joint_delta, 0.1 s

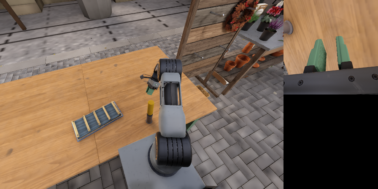R joints 25 62 74 22 77 65, 505 -131 66, -30 54 -79, 91 -8 -40, 22. Torso joints 514. Base. Camera 9 138 774, 56 -23 -79, -38 -92 0

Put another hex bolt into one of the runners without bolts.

R576548423555553428500
